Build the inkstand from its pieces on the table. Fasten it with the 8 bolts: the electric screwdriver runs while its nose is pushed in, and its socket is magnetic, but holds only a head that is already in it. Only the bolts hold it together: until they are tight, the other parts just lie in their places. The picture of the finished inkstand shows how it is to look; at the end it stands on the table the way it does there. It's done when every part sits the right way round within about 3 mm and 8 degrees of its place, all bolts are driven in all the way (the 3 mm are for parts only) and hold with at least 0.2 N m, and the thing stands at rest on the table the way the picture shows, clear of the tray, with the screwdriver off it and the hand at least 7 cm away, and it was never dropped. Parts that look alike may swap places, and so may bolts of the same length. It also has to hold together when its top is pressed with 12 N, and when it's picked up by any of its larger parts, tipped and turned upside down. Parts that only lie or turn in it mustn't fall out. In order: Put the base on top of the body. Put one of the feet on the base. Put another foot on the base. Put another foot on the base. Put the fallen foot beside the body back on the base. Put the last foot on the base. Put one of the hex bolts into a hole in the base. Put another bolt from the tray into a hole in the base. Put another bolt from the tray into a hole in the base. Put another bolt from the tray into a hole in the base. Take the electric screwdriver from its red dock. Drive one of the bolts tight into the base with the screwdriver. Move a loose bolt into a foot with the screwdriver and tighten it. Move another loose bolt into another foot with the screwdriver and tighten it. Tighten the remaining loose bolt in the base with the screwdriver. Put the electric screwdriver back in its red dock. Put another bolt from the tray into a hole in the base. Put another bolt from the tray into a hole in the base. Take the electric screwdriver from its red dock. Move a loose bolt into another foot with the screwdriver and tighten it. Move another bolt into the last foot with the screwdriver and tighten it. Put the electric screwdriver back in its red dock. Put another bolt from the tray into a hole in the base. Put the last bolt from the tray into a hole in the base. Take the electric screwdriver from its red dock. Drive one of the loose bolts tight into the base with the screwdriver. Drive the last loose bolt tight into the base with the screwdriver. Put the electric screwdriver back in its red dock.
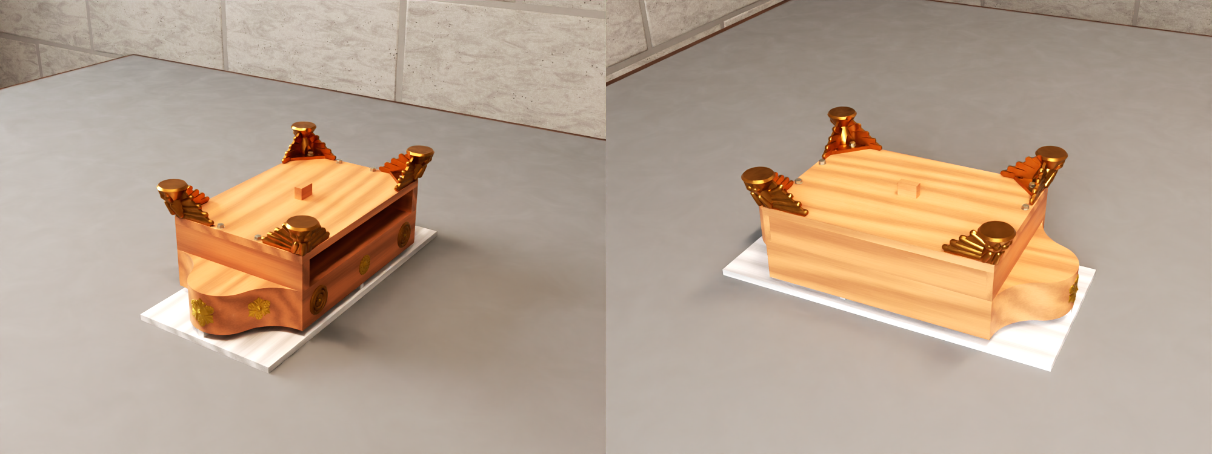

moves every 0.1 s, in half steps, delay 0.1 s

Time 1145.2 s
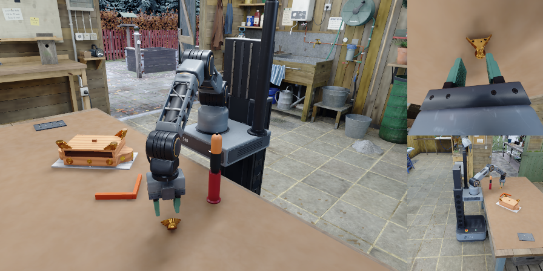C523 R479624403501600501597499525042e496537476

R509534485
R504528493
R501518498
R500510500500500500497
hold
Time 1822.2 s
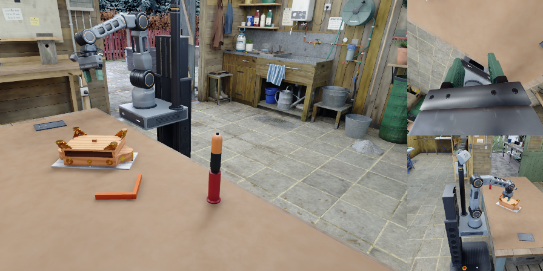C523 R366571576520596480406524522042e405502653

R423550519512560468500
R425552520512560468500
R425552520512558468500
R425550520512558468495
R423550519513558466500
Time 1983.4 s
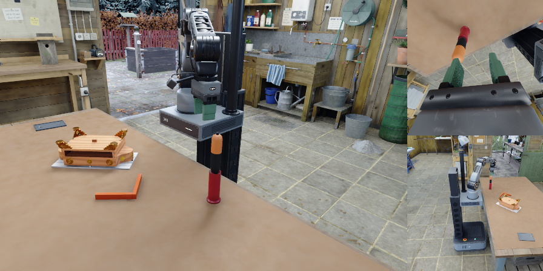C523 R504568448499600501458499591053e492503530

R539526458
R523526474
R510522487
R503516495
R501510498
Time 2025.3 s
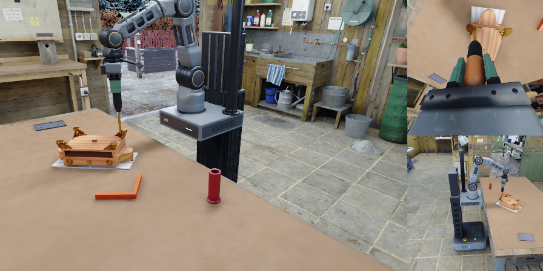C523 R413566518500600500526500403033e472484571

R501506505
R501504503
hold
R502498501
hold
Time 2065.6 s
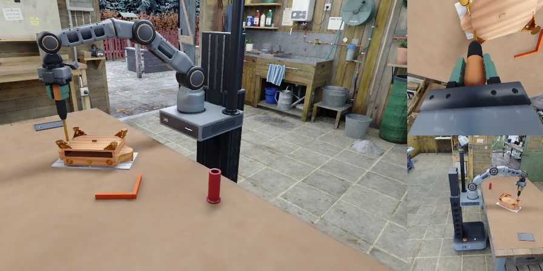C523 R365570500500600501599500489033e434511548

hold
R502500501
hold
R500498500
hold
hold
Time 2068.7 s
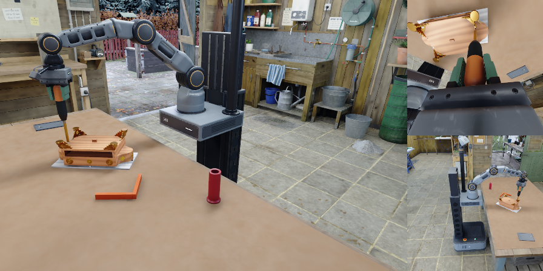C523 R366570500500600501402500478033e435511548

R499500502500396500500
R499500502500398500500
R500500500500398500500
R500500500500398500500
R498500499500396500500
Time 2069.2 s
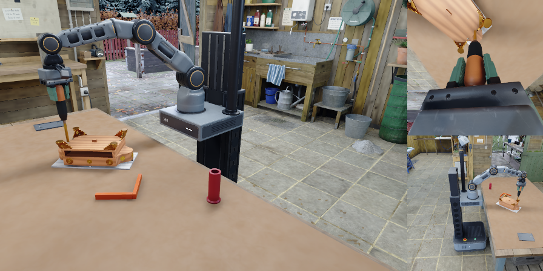C523 R365570500500600501459501409033e434511548

R498500499500398500500
R500500500500416500500
R500500500500438500500
R500500500500466500500
hold
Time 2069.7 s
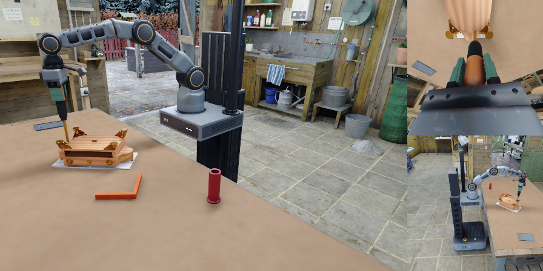C523 R365570500501600501523501403033e434511548

hold
hold
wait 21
R500496500
R500490500
R501480498500504500500
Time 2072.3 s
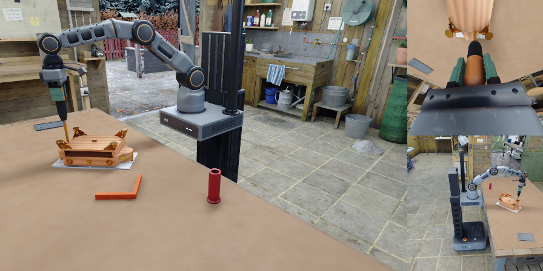C523 R365570500501600501523501403033e434511548

R502472497499512502500
R504474493499530502500
R505480491500550500500
R507488488500568500500
R509494485500582500500
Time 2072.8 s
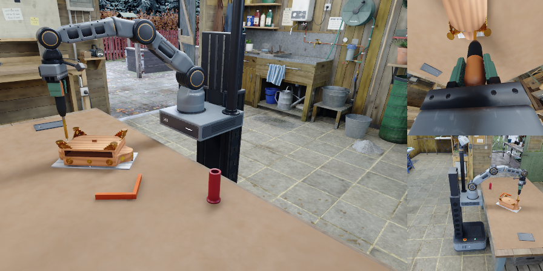C523 R366565498500600501496501400033e435511547

R510496483500588500500
R510498483501588498500
R508500484500584500500
R505500484500578500500
R501500487500558500500
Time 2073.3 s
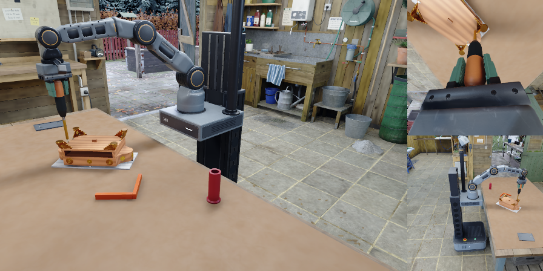C523 R368565494500600501428500430033e436512545

R497502489500538500500
R495502492500518500500
R495500497
R497498498500502500500
hold
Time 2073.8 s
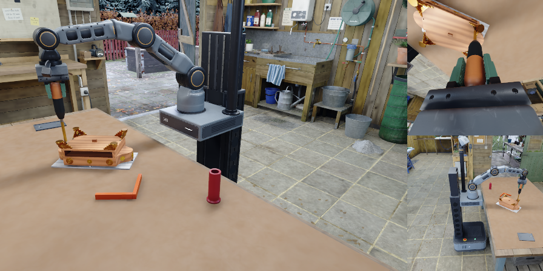C523 R367566492500600501414501450033e434514543

R500498500
hold
hold
hold
hold
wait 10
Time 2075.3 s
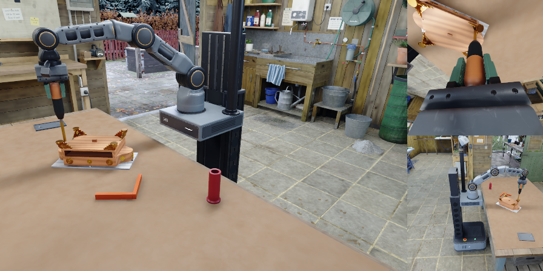C523 R367566492500600501413501450033e434514543

hold
hold
hold
hold
hold
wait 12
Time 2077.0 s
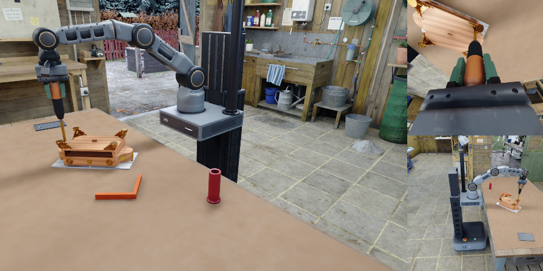C523 R367566492500600501413501450033e434514543

hold
hold
hold
hold
hold
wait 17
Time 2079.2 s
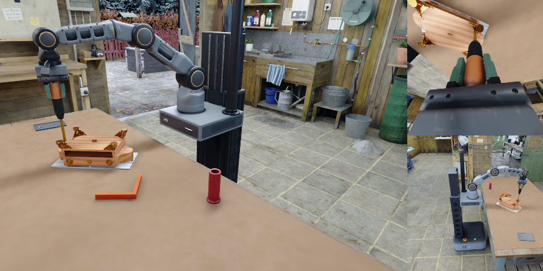C523 R367566492500600501413501450033e434514543

hold
R500498500
R498500499
R498502499
R498504499
R498504499
hold
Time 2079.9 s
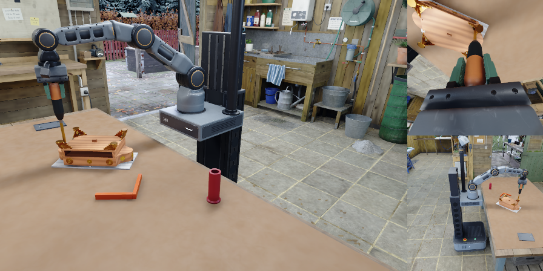C523 R367567491500600501413501450033e434515543

hold
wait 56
R500500500
R500502500
R502506501
R502506501
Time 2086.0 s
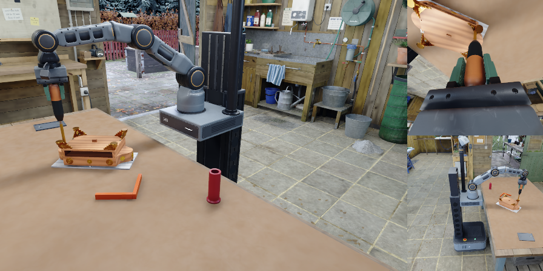C523 R367568491500600501413501450033e434515543

R502504501
R500504500
R500504500
R500504500
hold
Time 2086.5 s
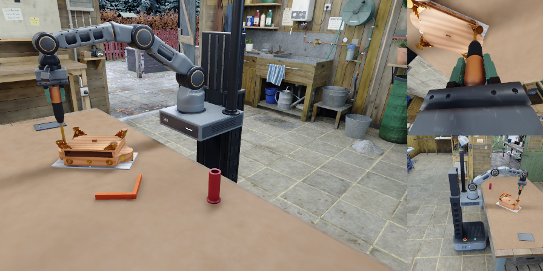C523 R367570491500600501413500450033e434515543

R500504500
hold
R500498500
hold
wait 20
R500502500
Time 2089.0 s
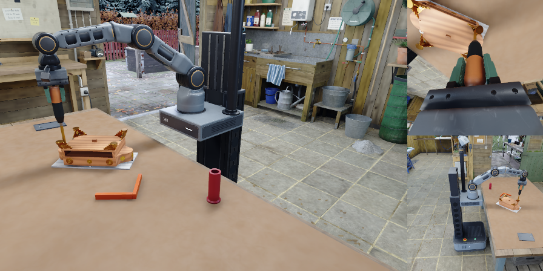C523 R367570491500600501413501450033e434515543

R500506500
R500510500
R500510500
R500508500
R500508500
R500510500
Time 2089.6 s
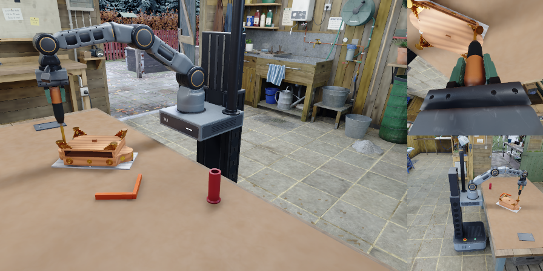C523 R367570491500600501413500450033e434515543

hold
R500510500
hold
hold
R500510500
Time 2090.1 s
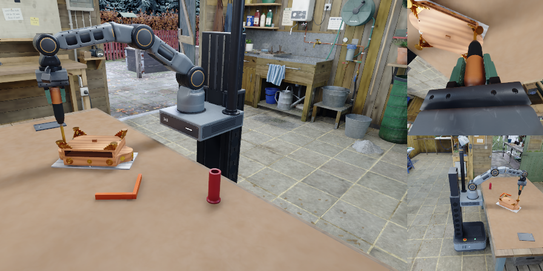C523 R367571491500600501413500450033e434515543

hold
hold
R500510500
hold
hold
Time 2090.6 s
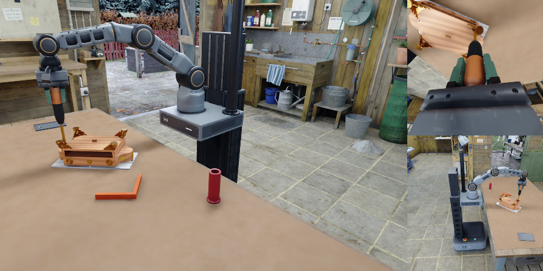C523 R367571491500600501413500450033e434515543

R500512500
hold
hold
hold
hold
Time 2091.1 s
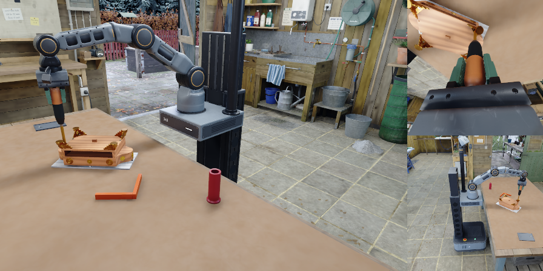C523 R367571492500600501413500450033e434515543

hold
R500512500
hold
hold
hold
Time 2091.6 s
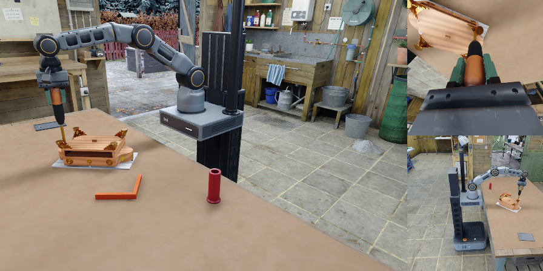C523 R367571492500600501413500450033e434515543

hold
hold
R500512500
hold
hold
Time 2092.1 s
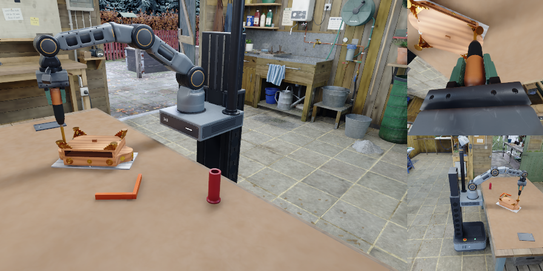C523 R367571492500600501413500450033e434515543

hold
hold
R500512500
hold
hold
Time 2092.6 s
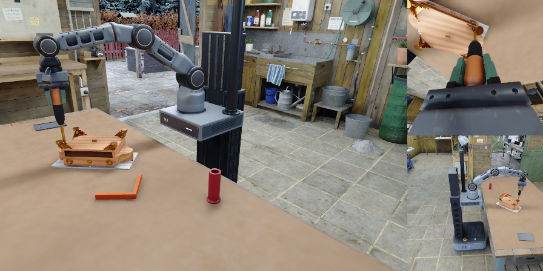C523 R367572492500600501413500450033e434515543

hold
hold
R500512500
hold
hold
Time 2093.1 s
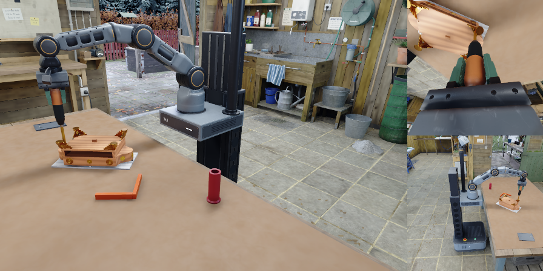C523 R367572492500600501413500450033e434515543

hold
hold
hold
R500512500
hold
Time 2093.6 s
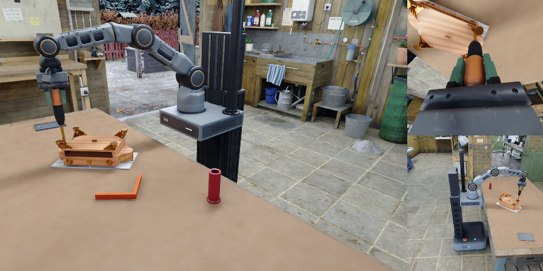C523 R367572492500600501413500450033e434515543

hold
hold
hold
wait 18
R501510498501498498500
R501504498501494498500
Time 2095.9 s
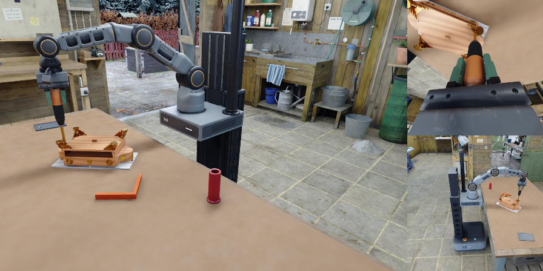C523 R367572492500600501413500450033e434515543

R500500500501492498500
R500496500500494500500
R500494500498496499500
R500492500
R500490500
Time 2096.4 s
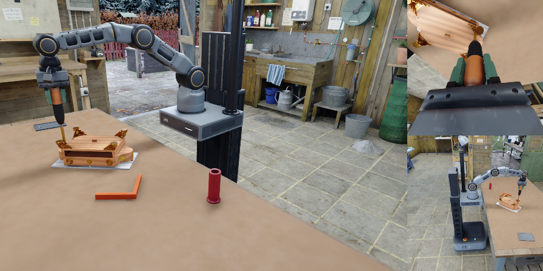C523 R367571491500600501416500446033e434515543

R500490500500500500500
hold
R500498500
hold
hold
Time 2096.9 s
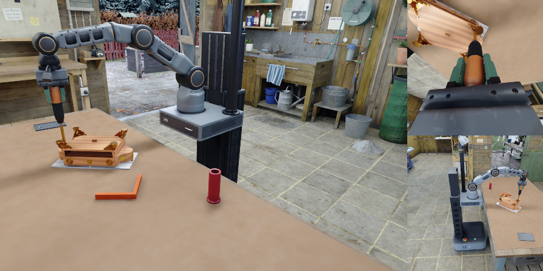C523 R367570491500600501416501446033e434515543

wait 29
R503496502
R505490503
R508484502
R516478500500498500500
R530474497500494500500
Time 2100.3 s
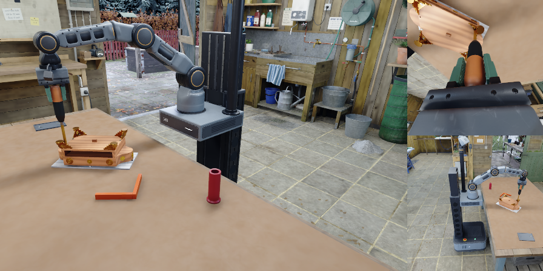C523 R368568492500600501416501446033e435513544

R547472491500490500500
R564472483500488500500
R579474473500484500500
R594478468500478500500
R603484464500476500500
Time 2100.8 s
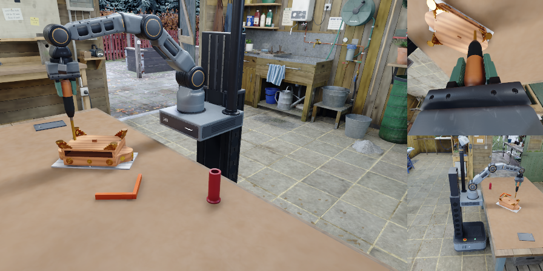C523 R383562487500600501423500437033e447503545

R604486462500476500500
R604486462501476498500
R604486462501476498500
R607486462500476500500
R604488462500476500500
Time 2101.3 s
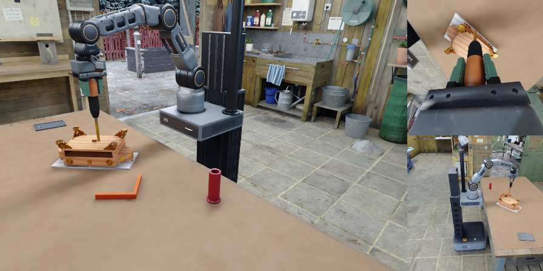C523 R411559478500600501438501421033e460495546

R603490461499476497500
R602492463499476497500
R603492461500476500500
R604492462500476500500
R605494461500474500500
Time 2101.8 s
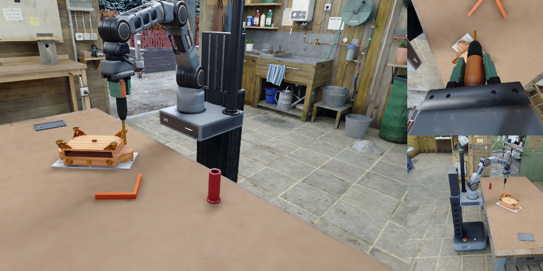C523 R438557468499600501457501410033e470493545

R605496461500474500500
R605498461500476500500
R603500461499476497500
R603500461499476497500
R605500461500476500500
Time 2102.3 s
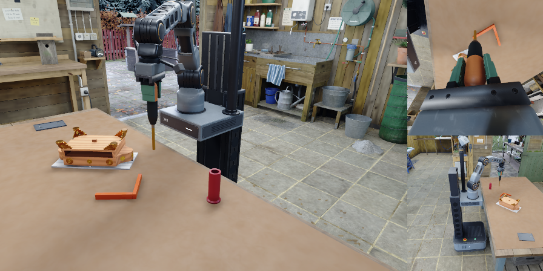C523 R465557458500600501478501402033e479495540

R605502461500476500500
R604502462498476499500
R602502463498476499500
R602504463500476500500
R596508464500478500500
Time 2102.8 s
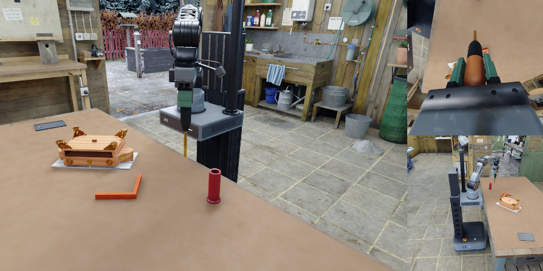C523 R492558448499600501500501400033e488501531

R585514472500480500500
R566516479498484499500
R546516486498490499500
R527514490500494500500
R512510496
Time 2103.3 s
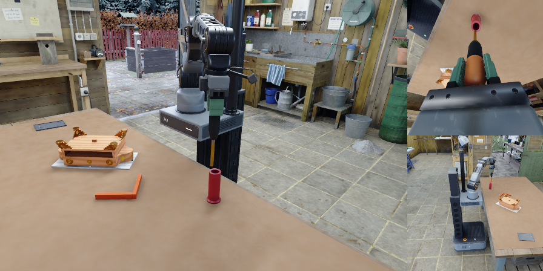C523 R510562442499600500514500401033e495508525

R504506498
R500500500
R499498502
hold
hold
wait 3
